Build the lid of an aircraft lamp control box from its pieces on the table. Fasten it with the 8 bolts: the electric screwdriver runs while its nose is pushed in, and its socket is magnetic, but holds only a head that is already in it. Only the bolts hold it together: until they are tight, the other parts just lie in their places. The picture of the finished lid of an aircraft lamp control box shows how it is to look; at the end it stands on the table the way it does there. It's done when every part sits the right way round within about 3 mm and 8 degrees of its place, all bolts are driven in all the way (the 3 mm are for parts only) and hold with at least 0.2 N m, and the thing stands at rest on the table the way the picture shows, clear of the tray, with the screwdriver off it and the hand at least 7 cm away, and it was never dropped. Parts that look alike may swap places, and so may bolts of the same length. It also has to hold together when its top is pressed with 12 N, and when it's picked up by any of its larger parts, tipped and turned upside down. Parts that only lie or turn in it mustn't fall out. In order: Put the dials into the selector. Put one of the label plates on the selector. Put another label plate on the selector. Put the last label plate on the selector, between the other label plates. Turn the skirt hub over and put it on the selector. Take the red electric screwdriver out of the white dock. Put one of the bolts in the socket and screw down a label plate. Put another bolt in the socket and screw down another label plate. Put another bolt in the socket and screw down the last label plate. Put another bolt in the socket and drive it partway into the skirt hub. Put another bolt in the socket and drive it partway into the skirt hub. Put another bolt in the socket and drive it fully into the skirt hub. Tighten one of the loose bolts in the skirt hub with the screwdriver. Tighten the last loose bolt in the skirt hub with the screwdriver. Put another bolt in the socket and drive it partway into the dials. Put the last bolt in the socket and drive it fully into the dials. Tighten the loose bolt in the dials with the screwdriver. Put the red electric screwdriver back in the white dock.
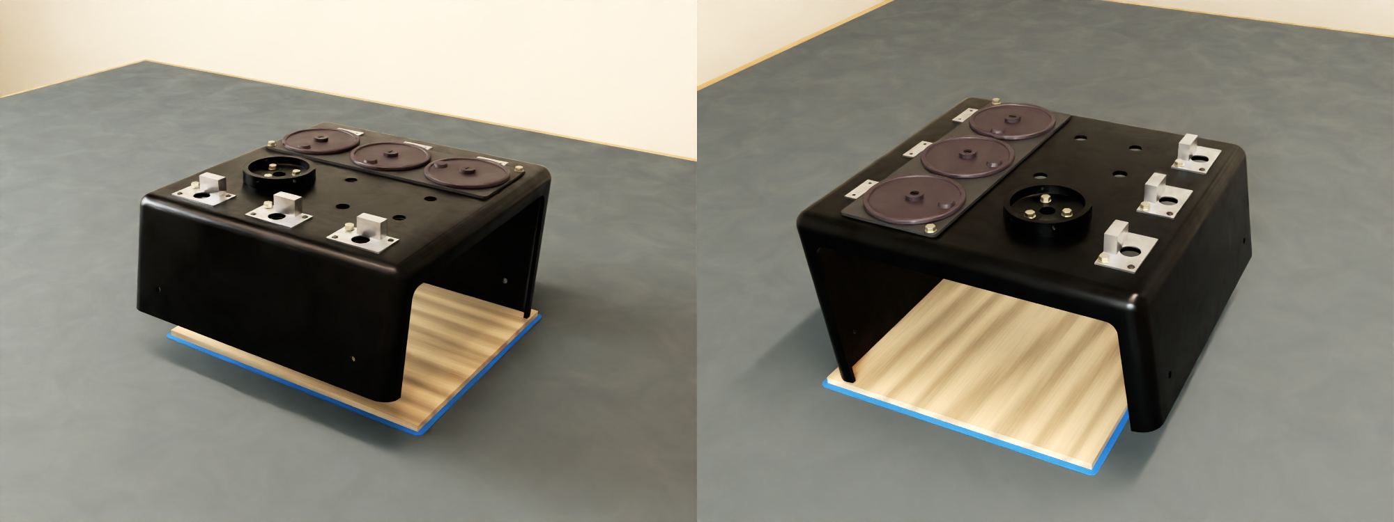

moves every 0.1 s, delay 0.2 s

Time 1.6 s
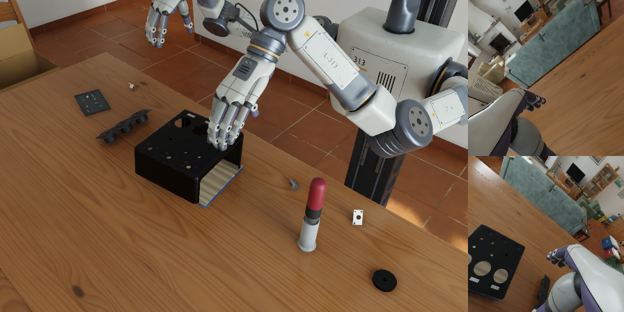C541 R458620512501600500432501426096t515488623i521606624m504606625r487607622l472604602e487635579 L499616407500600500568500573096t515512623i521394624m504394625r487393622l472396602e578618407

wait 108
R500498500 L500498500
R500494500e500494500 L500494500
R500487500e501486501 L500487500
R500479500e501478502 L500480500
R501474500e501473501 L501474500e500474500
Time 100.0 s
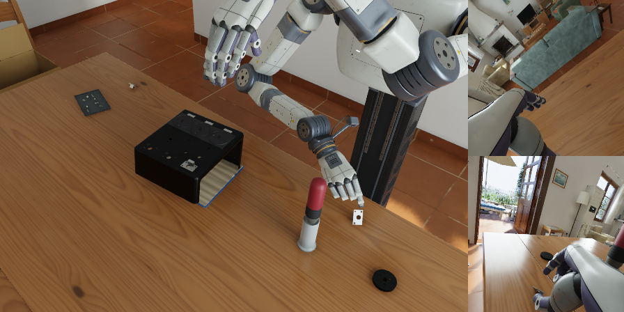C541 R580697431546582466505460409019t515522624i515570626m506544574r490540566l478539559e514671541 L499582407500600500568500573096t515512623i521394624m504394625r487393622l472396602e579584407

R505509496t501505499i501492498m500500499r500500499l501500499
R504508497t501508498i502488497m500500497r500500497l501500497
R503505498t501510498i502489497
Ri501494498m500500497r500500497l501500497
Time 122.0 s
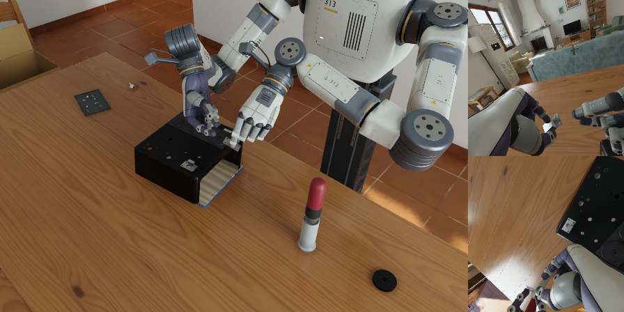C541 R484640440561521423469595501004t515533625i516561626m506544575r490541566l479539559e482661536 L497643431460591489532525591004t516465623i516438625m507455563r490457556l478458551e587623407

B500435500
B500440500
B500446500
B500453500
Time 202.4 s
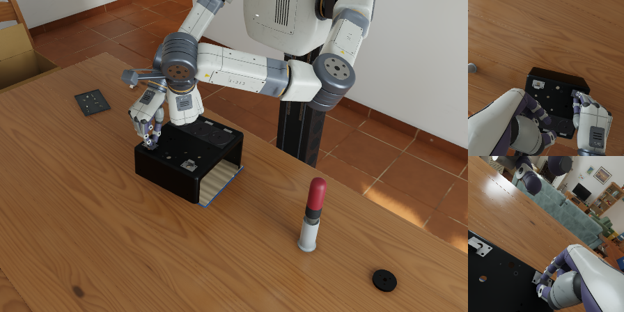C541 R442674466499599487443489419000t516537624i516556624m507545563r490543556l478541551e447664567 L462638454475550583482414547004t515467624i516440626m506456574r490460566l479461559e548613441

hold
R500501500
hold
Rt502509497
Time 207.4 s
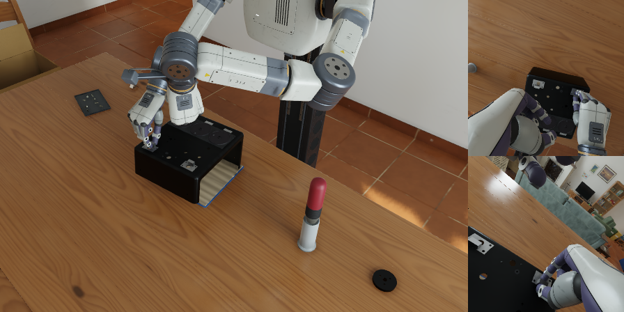C541 R442676465500599489444491418000t516537624i516556624m507545563r490543556l478541551e447664566 L462638455475551583482414547004t515467624i516440626m506456574r490460566l479461559e548613441

R500503501
hold
R499503500
hold
hold
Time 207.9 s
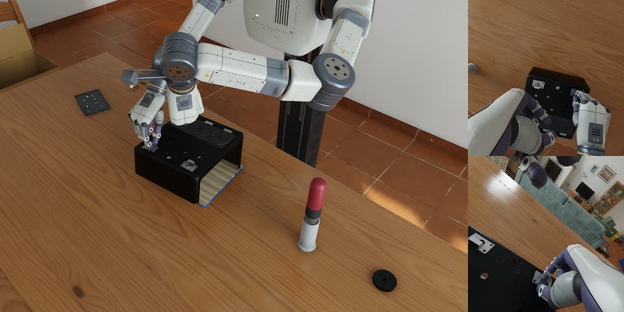C541 R442676466500599489444491418000t515538623i516556624m507545563r490543556l478541551e448664566 L462638454475550583482414547004t515467624i516440626m506456574r490460566l479461559e548613441

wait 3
R499502500t501509497i502489496
R499501500
R499499500t501505498i501494498
Rt500501500i500499500
R500498500t500498500i500502500
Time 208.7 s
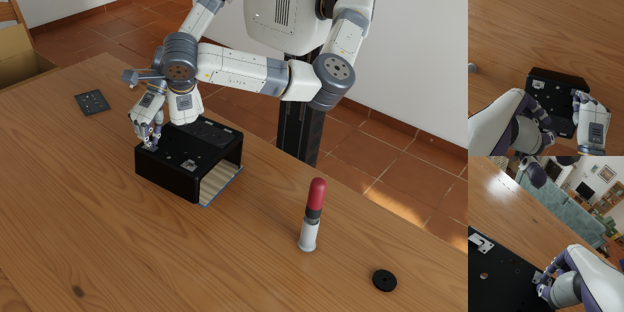C541 R442676466500599489444491418000t516538624i516556624m507545563r490543556l478541551e447664566 L462638454475550583482414547004t515467624i516440626m506456574r490460566l479461559e548613441

Rt500497500i499504500
Rt500497500i499504500
hold
Rt500496500i500503500m500500502r500499502l501498502
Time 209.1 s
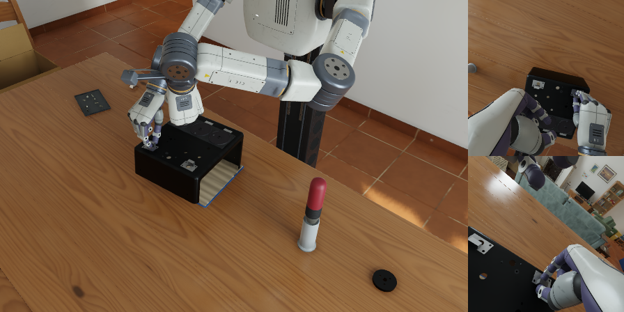C541 R442675466500599489444491418001t516535624i516558624m507545563r490543556l478541551e447664566 L462638454475550583482414547004t515467624i516440626m506456574r490460566l479461559e548613441

Ri500503500m500499507r500498506l501498505
Rt500497501i500503501m499499505r500498504l500499504
Rm499499507r500498506l500499503
R500499500t500499500m499500505r500499505l500500502
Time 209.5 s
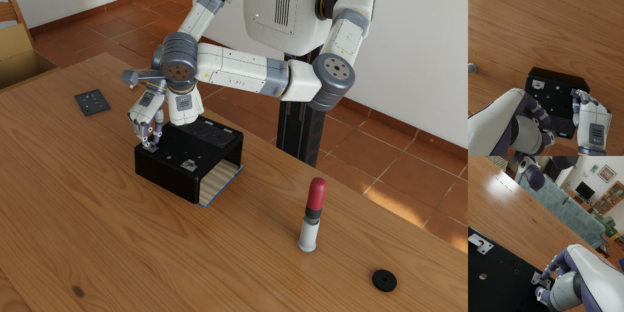C541 R442675466500599489444491418007t515532624i516562625m507544565r490542558l479540553e447664566 L462638454475550583482414547004t515467624i516440626m506456574r490460566l479461559e548613441

R500497500m500500505r500499505
R500493500r500500502l500500502
R500489500r500500501
R500486500t500489500i500510500m500500501l500500502
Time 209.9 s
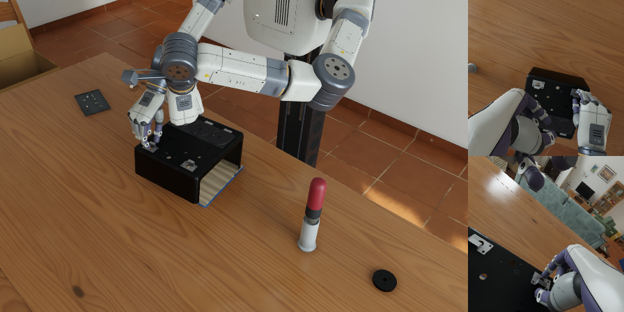C541 R442675466500599489444491418009t515530624i516564626m506543573r490540565l478539557e447664566 L462638454475550583482414547004t515467624i516440626m506456574r490460566l479461559e548613441

R500484500t500484501i500515500
R500487500t500486500
R501493500l501500501
hold
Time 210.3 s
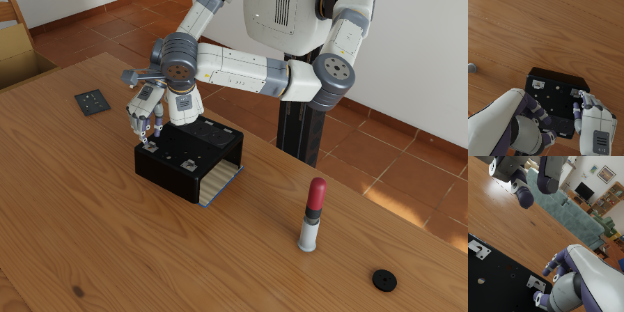C541 R442669466500599489444491418021t515521624i516572626m506543574r490540566l478539559e446662564 L462638454475550583482414547004t515467624i516440626m506456574r490460566l479461559e548613441

R500500500
hold
hold
hold
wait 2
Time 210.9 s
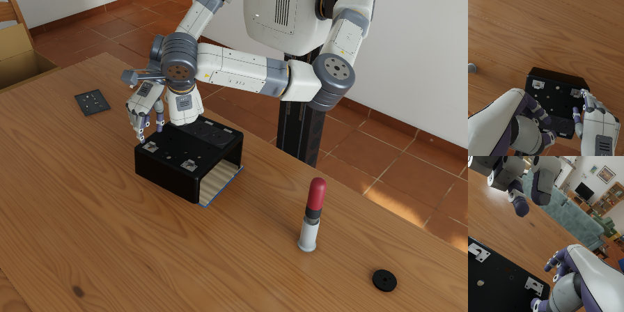C541 R442668466500599489444491418032t515514624i516579626m506543574r490540566l479539560e446661563 L462638454475550583482414547004t515467624i516440626m506456574r490460566l479461559e548613441

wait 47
Rt500498500i499503500
Rt500491501i499511501
Rt500482501i500518500
Rt500480500i500518499
Rt500483498i501515497
Ri500509498
hold
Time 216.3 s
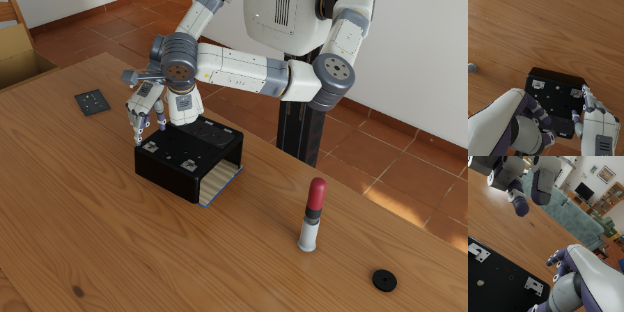C541 R442668466500599489444491418058t515497625i515597626m506543574r490540566l479539560e446661563 L462638454475550583482414547004t515467624i516440626m506456574r490460566l479461559e548613441

hold
hold
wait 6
R499500502t500509501i500486502
R498501506502497500500t500511501i500483500
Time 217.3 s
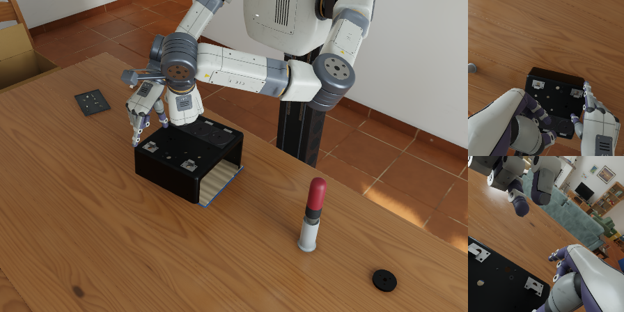C541 R442668466500599489444491418071t515488623i515606624m506543574r490540566l479539560e446661563 L462638454475550583482414547004t515467624i516440626m506456574r490460566l479461559e548613441

R495503512506493500500t500513501i500485497
R492505520511489500500t500511496i500488487e484490510
R489507528515485500500t500512490i501489484
R487509535518481500500t501513483i501490487
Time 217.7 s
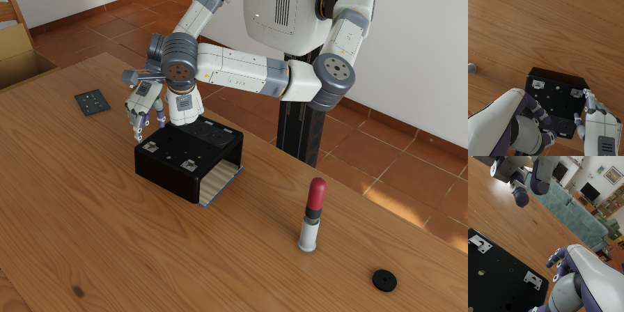C541 R441668469501600495449496414050t515501624i515587623m506543574r490540566l479539560e444661565 L462638454475550583482414547004t515467624i516440626m506456574r490460566l479461559e548613441

R486510540520479500500i501492494
R485510541521479500500t500510491i500497498
R484511542521478499500t500503497i501497500
R484511543519479497500t500503499i500499500
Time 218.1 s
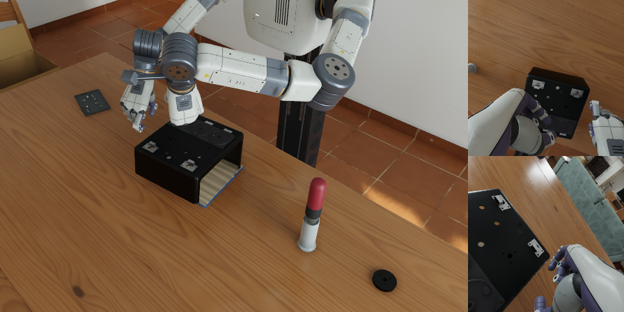C541 R435672485498598520473519405028t516516608i516574608m506543574r490540566l479539560e436656571 L462638454475550583482414547004t515467624i516440626m506456574r490460566l479461559e548612441

R483511544517480495500i500498499
R482512546516481493500t501507499i501493498m500500497r500500498l500500498e485488525
R482513547515481490500t501511497i502489496r500500497e482483528
R481512548514482489500i502492498m500500497l500500497e480477531
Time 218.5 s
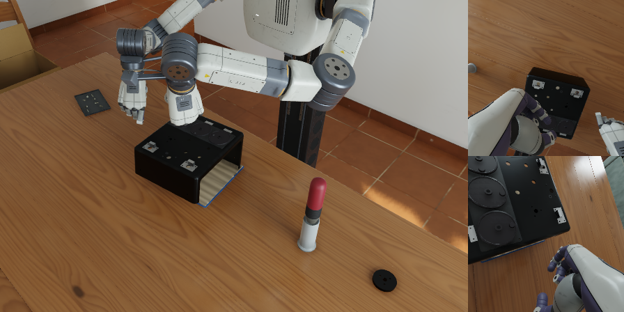C541 R428676504492590543503543410023t516520607i517572607m506543574r490540566l479539560e430651579 L462638454475550583482414547004t515467624i516440626m506456574r490460566l479461559e548612441

R481512548512483488500t500496501i499506502m500500502r500500502l500500502e484479530
R481512548510484487500r500500502l500500502e487479531
R481512549507486486500
R480511549504488486500r500500501
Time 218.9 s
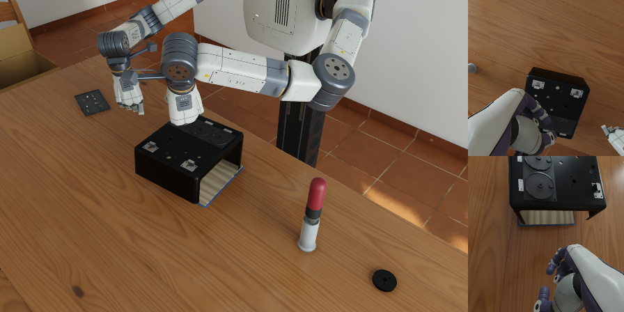C541 R420681524493582557532556424014t517526605i518568606m506543573r490540565l479539558e423643591 L462638454475550583482414547004t515467624i516440626m506456574r490460566l479461559e548613441

R480512550501490485500
R481512550500492484500
R481511550498493485500
R481511550496493486500
